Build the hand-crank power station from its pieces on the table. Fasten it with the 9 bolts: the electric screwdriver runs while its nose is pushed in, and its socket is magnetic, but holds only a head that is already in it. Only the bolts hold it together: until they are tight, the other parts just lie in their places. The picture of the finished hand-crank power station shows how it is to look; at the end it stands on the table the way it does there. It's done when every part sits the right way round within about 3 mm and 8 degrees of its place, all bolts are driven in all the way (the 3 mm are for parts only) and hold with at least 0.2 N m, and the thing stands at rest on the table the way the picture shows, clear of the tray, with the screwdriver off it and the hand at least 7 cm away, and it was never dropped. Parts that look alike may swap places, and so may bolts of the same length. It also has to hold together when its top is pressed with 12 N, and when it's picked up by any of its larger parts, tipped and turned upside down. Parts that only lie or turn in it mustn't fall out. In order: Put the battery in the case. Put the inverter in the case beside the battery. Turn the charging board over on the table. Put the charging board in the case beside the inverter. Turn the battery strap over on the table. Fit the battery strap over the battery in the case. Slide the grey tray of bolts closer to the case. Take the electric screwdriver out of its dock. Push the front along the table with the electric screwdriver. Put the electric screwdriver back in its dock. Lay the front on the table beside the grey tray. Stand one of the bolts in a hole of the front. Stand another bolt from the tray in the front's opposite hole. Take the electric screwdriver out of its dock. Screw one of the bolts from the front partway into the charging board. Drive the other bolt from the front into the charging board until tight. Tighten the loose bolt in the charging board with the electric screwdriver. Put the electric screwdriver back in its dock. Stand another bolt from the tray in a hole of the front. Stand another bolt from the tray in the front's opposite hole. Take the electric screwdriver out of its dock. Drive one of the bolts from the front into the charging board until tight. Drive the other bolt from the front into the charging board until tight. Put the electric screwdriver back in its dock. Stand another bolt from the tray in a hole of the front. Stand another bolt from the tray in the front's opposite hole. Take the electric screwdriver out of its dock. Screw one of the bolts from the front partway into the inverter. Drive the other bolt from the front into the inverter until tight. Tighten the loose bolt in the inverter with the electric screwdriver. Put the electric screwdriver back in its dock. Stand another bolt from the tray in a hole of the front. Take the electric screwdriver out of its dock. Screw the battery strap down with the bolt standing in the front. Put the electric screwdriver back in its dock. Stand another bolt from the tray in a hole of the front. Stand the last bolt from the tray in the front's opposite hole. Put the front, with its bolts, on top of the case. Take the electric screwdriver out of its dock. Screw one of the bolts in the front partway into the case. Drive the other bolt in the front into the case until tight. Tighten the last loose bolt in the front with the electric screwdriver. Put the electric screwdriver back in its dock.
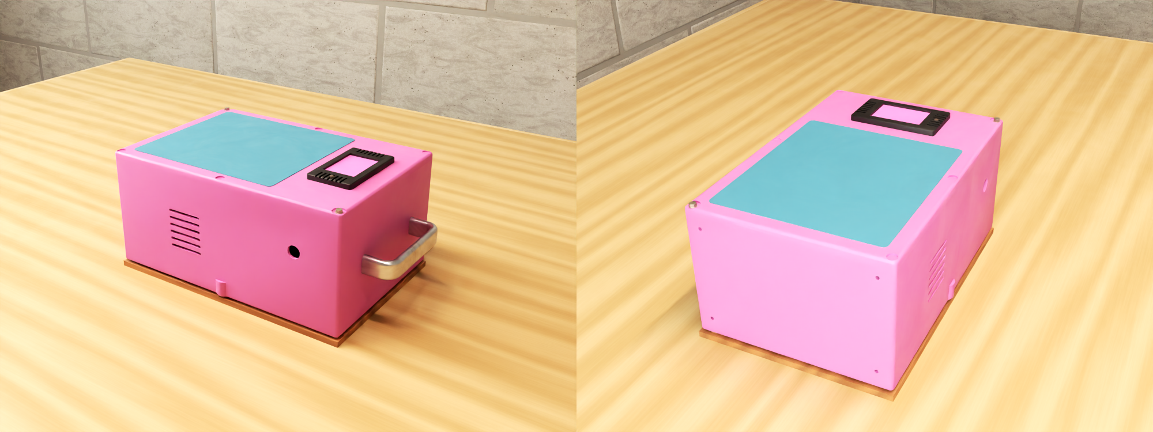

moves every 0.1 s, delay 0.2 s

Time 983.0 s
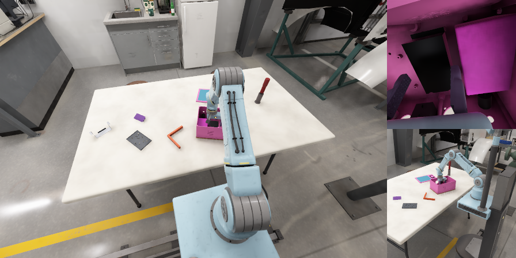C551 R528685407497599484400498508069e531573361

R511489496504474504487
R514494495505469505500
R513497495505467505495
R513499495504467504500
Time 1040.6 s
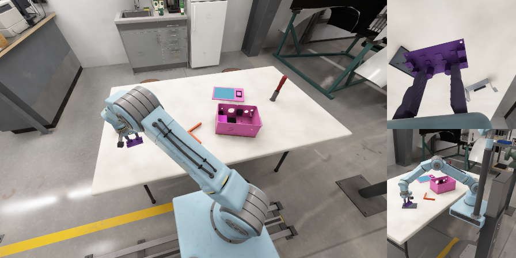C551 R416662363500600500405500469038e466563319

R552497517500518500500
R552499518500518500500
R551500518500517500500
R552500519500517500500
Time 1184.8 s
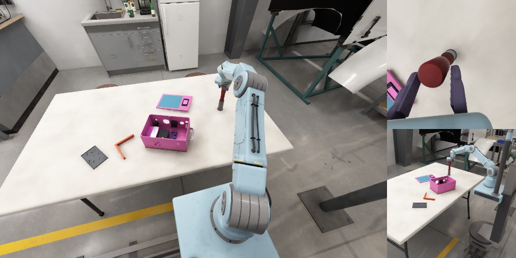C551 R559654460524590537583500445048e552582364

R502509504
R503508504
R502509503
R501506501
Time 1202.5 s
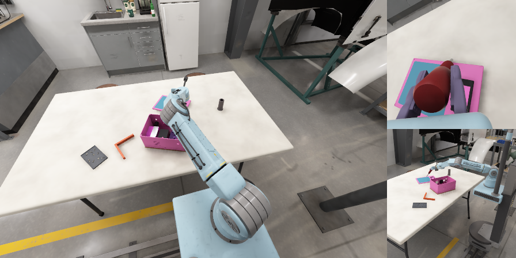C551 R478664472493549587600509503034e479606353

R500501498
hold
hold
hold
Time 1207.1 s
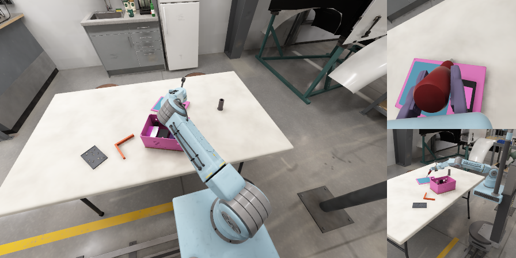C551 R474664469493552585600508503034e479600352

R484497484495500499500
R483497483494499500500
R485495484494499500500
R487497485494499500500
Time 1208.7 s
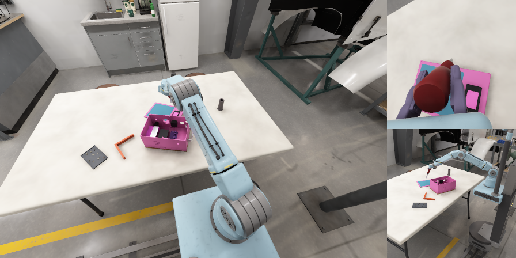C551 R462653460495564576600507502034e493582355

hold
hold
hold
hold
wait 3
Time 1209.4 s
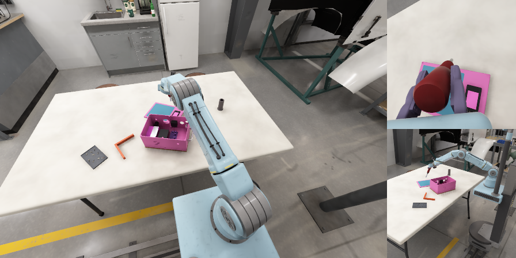C551 R462652461495564577600506502034e493582355

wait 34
R502497500500500500500
R508492501499501500500
R518487501498503501500
R533486502496505501500
R544488502494506502500
R550491502493507502500
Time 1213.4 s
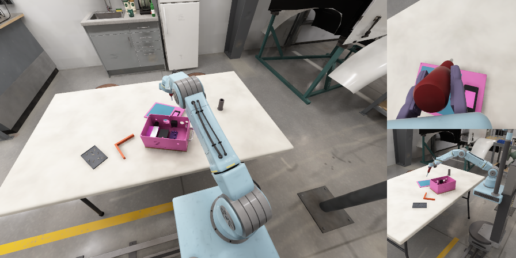C551 R467649461497566575600507499034e499578356

R550491502493507502500
R549491502493507501500
R550490503494508501500
R550489503494508501500
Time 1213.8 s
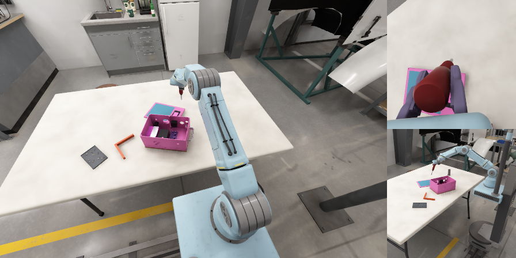C551 R491644462503574567599508486034e515572358

R551488502494508501500
R551489503494508501500
R551491503494508501500
R551491503494509500500
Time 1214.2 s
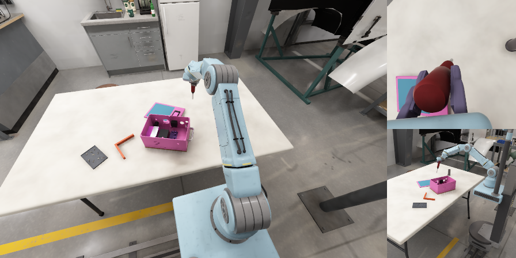C551 R513640463510580559596507474034e528570360

R550491503494509500500
R550489502494509500500
R551489502495508500500
R550488503495508499500
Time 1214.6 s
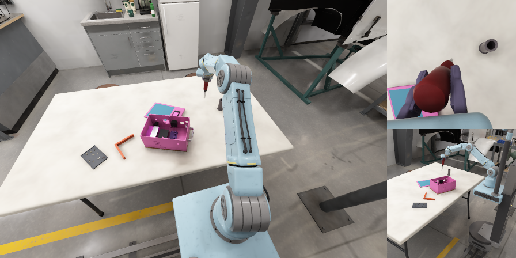C551 R532637464516585550593505463034e538572361

R549489504495509499500
R546488504496509499500
R541490503497507499500
R530497502497505499500
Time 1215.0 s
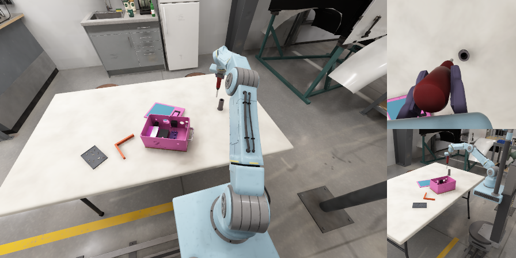C551 R556632465523589540586500449034e545579364

R517503502498503499500
R507503501
hold
hold
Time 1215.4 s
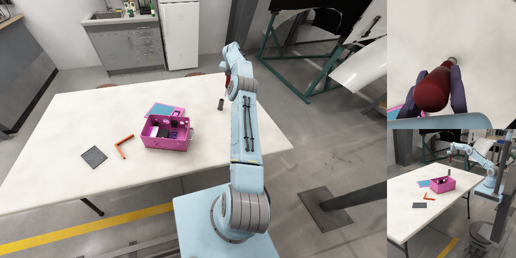C551 R565632466526590536584497445034e547587366

hold
hold
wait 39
R498499498
R493499494
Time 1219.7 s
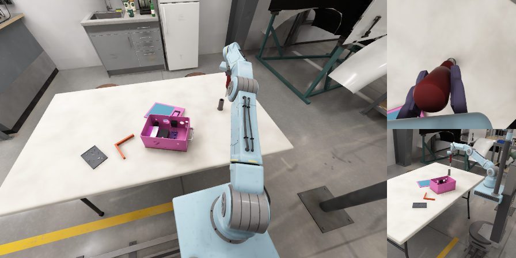C551 R565632466526589536584497445034e547587366

R489498490501500501500
R487498489501499502500
R490498491
R495499495
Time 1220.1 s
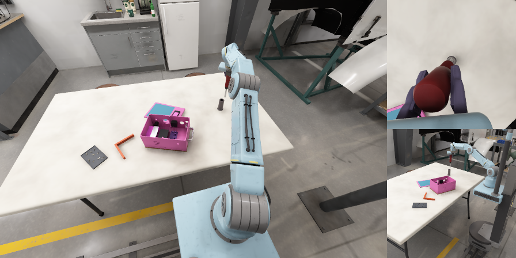C551 R562632463526589537584499445034e547578363

hold
hold
hold
hold
hold
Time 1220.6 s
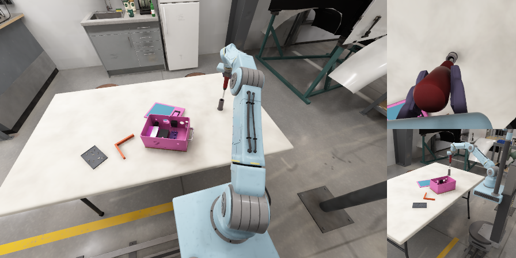C551 R560632462525589537584499446034e547575362

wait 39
R499504500
R498509500
R497516500
R498519499
R499522499
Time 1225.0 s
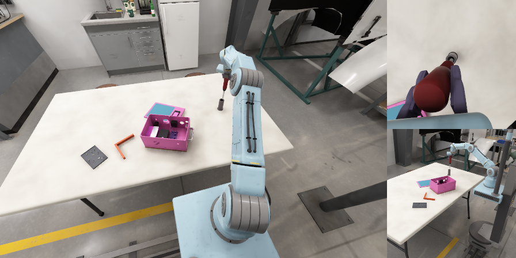C551 R559636462525589537584499446034e547577362

R500522500
R500523501
R499523500
R499522500
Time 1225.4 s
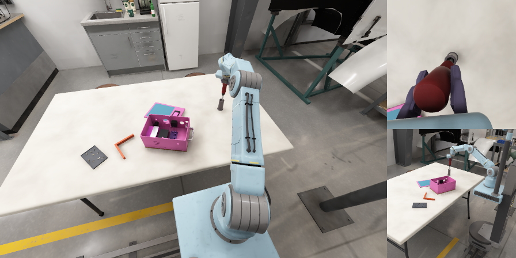C551 R559647462525589537584499446034e547580364

R500519500
R500512500
R500504500
hold
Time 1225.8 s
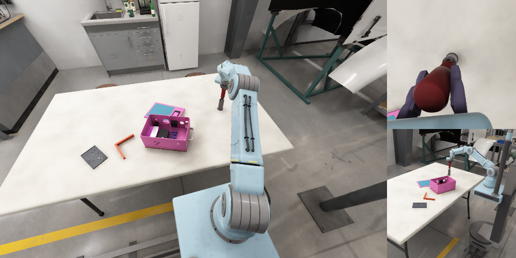C551 R559654462525590537584499446034e547584365

hold
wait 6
R499499499
R499501499
R499503500
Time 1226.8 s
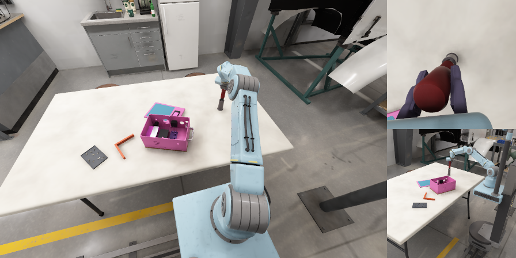C551 R559654462525590537584499446034e547584365

R500505500
R500504500
R500504500
R500503500
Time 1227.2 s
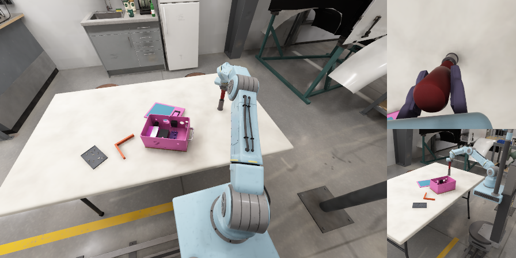C551 R559656462525589537584499446034e547585366

R499503500
R499503499
R500504499
R500504499
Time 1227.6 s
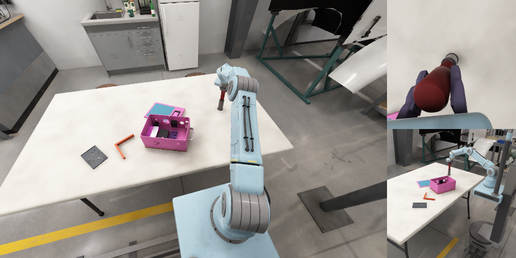C551 R559658462525589537584499446034e547586366

R500499500
hold
hold
hold
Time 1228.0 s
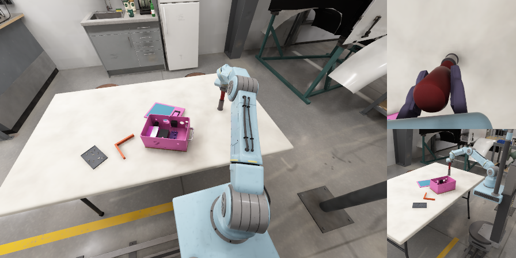C551 R559658462525589537584499446034e547586366

hold
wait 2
R500499499500500500514
hold
hold
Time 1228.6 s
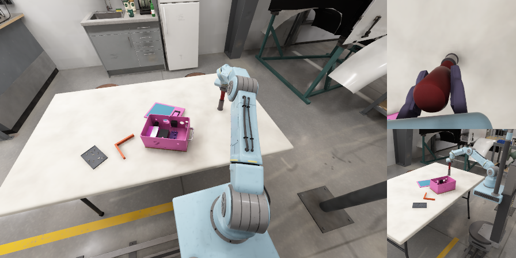C551 R559658462525589537584499446035e547586366

R499501500
R500501500
R501501499
R502499498
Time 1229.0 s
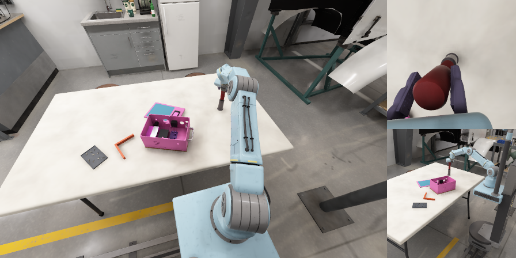C551 R559658462525589537584499446048e547586366

R501495498
R499490497
R498487496
R498484496
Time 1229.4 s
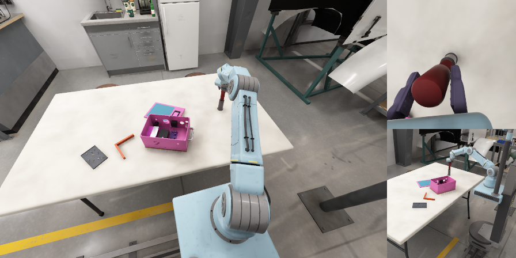C551 R559656461525589537584499446048e547583365

R497481495
R496477494
R495476494
R495478495
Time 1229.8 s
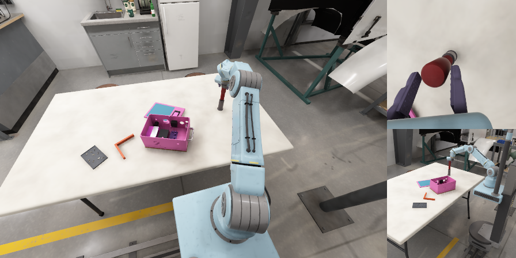C551 R558648459525589537584499446048e547577363

R497487496
hold
hold
hold
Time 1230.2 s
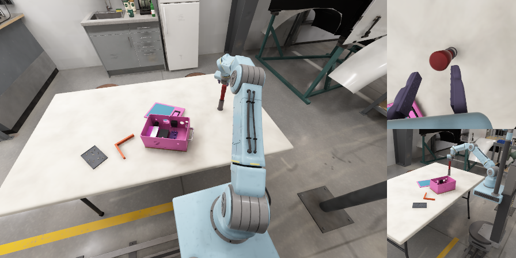C551 R556642457525589537584499446048e546572361

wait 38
R498500500
R490502498499499500500
R478505495498498501505
R465508491496498501500
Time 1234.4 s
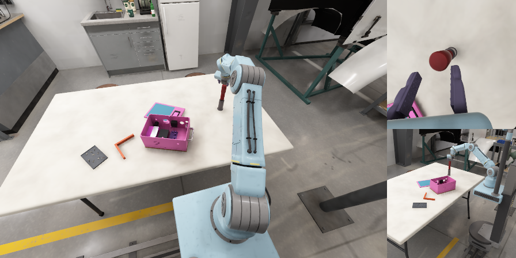C551 R556642457525589537584499446048e545572361

R457510489495497501500
R451511488495497502500
R449512488495497502500
R449512488494497502500
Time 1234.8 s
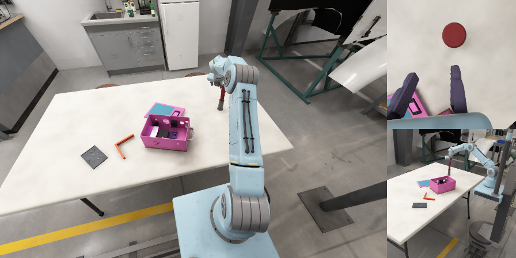C551 R537646453521592532586498450053e538571361

R449512488494497502500
R450511489495497502500
R449512489495496502503
R449513489495496502500
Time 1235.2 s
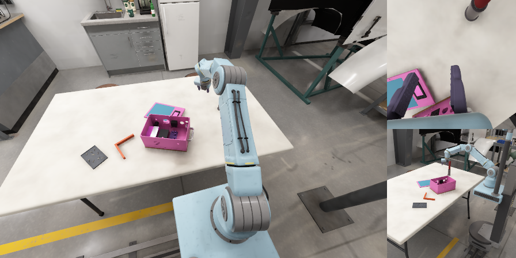C551 R518651448518595526588496454053e527574361

R450512489495497502504
R450513488495497502500
R450515489495497502500
R453518489495497502500
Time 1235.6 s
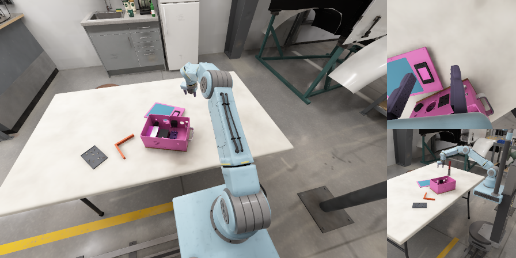C551 R496656444514597520591496458057e516580362

R457522490495497502500
R464531491496497502500
R472540494497498501505
R485544497499499501500
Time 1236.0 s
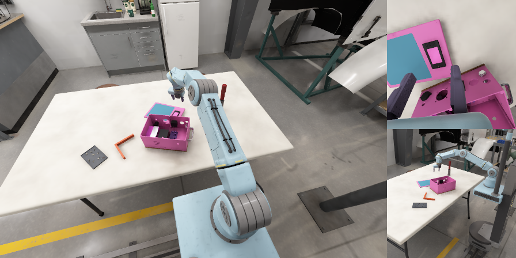C551 R475667439510599513593496464057e505591363

R495544499500499501496
R501535501
R501525502500500500500
R501513501
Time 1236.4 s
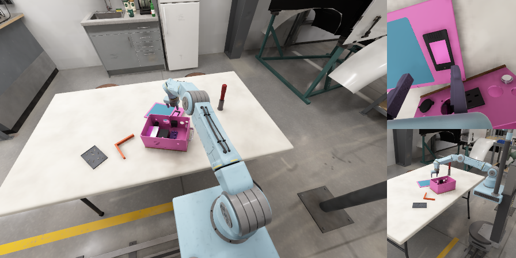C551 R471685438509599511594496465060e502605365

hold
hold
hold
hold
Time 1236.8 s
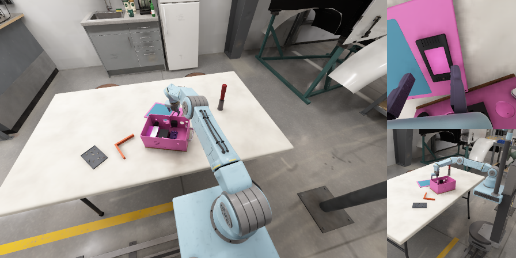C551 R471688438509599511594496465060e502607365

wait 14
R500501500
R500507501
R501513502
R501514502
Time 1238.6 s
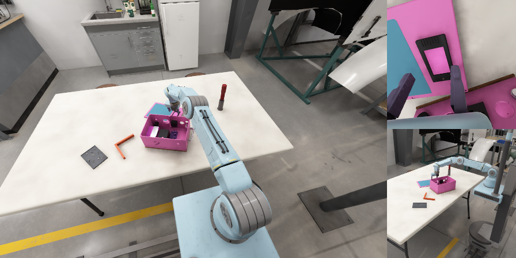C551 R471690439509599512593496465060e502609365

R501511501
R501509501
R501510501
R501507501
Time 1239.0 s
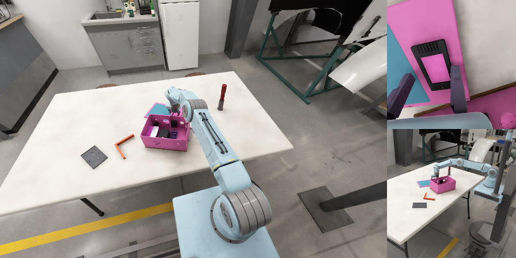C551 R472695439509599511593496465060e501614366

hold
hold
hold
hold
hold
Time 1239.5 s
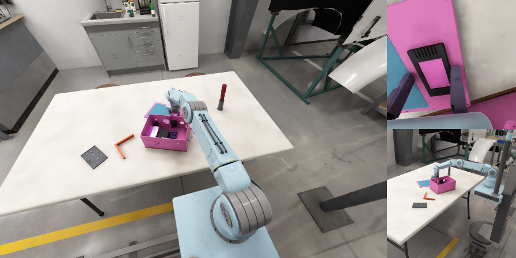C551 R472696439509599512593496465060e501615366

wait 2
R500500500499500500460
R500500500499500500460
R500500500500500500460
R500500500500500500490
R500500500500500500490
R500500500500500500490
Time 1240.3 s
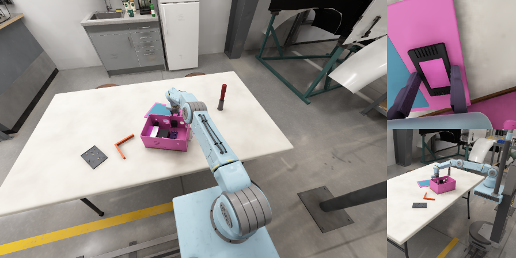C551 R472696439509599511593495465048e501616366

hold
hold
hold
hold
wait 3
